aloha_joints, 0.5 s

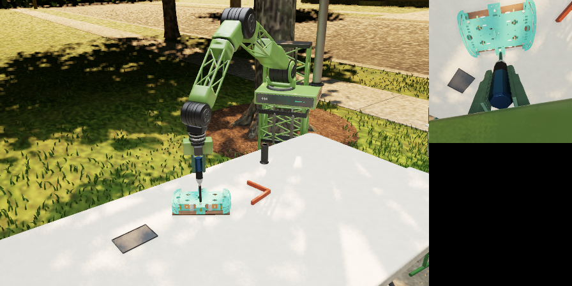R joints 7 58 75 0 47 -34, 1027 -110 965, -1 0 -100, -46 89 0, 28. Torso joints 786. Base. Camera 2141 420 1641, -84 -35 -41, -37 93 -2
[0.114, 1.017, 1.314, 0.008, 0.826, -0.593, 0.27, 0.786, 0.000, 0.000, 0.000]

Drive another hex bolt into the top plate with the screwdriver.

[0.119, 1.021, 1.338, 0.007, 0.799, -0.597, 0.14, 0.786, 0.000, 0.000, 0.000]
